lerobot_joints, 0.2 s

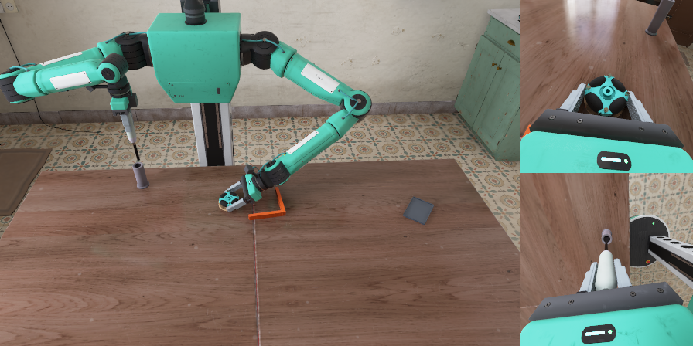R joints 84 55 -69 139 -80 103 -11, 371 -213 280, 0 0 -100, -100 -10 0, 30. L joints 55 58 -95 111 -60 19 -71, 469 119 17, 14 -84 -53, -99 -16 0, 76. Torso joints 619. Base. Camera 1443 240 989, -76 -1 -65, 0 100 0
{"right_j1.pos": 84.2, "right_j2.pos": 55.1, "right_j3.pos": -68.8, "right_j4.pos": 138.7, "right_j5.pos": -79.5, "right_j6.pos": 103.3, "right_j7.pos": -11.2, "right_grip.pos": 27, "left_j1.pos": 55.3, "left_j2.pos": 57.7, "left_j3.pos": -94.8, "left_j4.pos": 110.8, "left_j5.pos": -60.4, "left_j6.pos": 19.1, "left_j7.pos": -70.7, "left_grip.pos": 69, "t1.pos": 618.5, "forward.pos": 0.0, "left.pos": 0.0, "turn_left.pos": 0.0}

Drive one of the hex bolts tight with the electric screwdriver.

{"right_j1.pos": 86.5, "right_j2.pos": 48.6, "right_j3.pos": -72.4, "right_j4.pos": 135.8, "right_j5.pos": -80.5, "right_j6.pos": 102.1, "right_j7.pos": -15.6, "right_grip.pos": 18, "left_j1.pos": 52.8, "left_j2.pos": 56.5, "left_j3.pos": -93.8, "left_j4.pos": 108.5, "left_j5.pos": -59.5, "left_j6.pos": 19.1, "left_j7.pos": -73.4, "left_grip.pos": 56, "t1.pos": 635.5, "forward.pos": 0.1, "left.pos": -0.1, "turn_left.pos": 0.0}
